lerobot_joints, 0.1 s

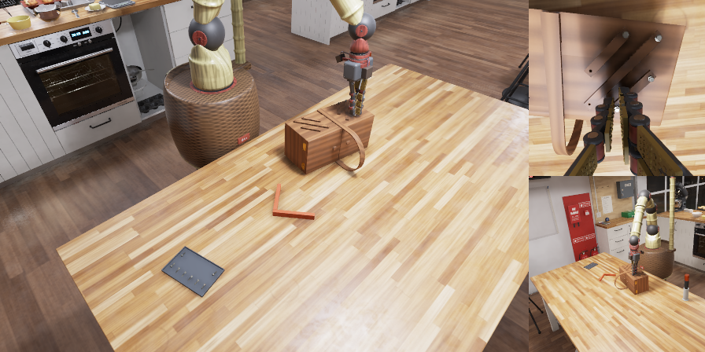R joints -30 11 33 95 -5 36 37, 519 261 939, 9 -1 -100, 6 100 0, 6. Torso joints 225. Base. Camera 1090 -684 1587, -55 49 -67, 68 73 -2
{"j1.pos": -29.7, "j2.pos": 11.0, "j3.pos": 33.2, "j4.pos": 95.4, "j5.pos": -5.1, "j6.pos": 35.7, "j7.pos": 37.2, "grip.pos": 4, "t1.pos": 225.0, "forward.pos": 0.0, "left.pos": 0.0, "turn_left.pos": 0.0}

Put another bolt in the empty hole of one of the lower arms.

{"j1.pos": -29.7, "j2.pos": 11.1, "j3.pos": 33.3, "j4.pos": 95.4, "j5.pos": -5.0, "j6.pos": 35.6, "j7.pos": 37.2, "grip.pos": 0, "t1.pos": 225.0, "forward.pos": 0.0, "left.pos": 0.0, "turn_left.pos": 0.0}
